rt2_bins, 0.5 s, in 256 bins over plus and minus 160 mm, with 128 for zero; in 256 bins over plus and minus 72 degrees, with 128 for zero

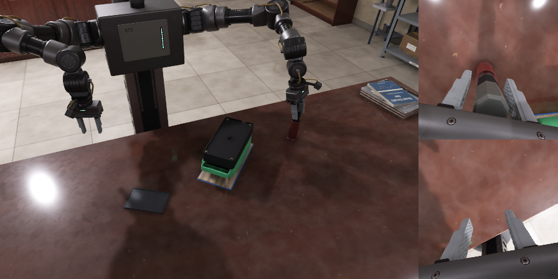R 448 -297 182, 0 0 -100, -34 -94 0, 50. L 589 544 139, 22 11 -97, 48 -88 1, 50. Base. Camera 1493 -210 922, -72 27 -64, 35 94 0

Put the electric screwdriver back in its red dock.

0 128 128 128 128 128 128 139 119 124 165 128 128 128 139 128 128 128
